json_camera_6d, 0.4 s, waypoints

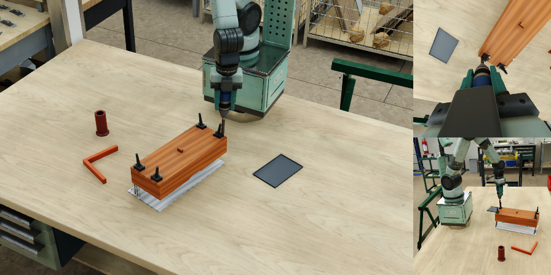R 56 -102 1783, -3 81 59, -100 0 -5, 37. Camera 1239, 0 -80 -61
{"arm": {"position": [0.056, -0.102, 1.783], "rotation": [0.036, 0.591, -0.806, -0.999, -0.005, -0.048], "gripper": 0.037}}

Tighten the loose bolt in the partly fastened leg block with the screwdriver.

{"arm": {"position": [0.056, -0.103, 1.783], "rotation": [0.035, 0.590, -0.807, -0.999, -0.004, -0.047], "gripper": 0.027}}
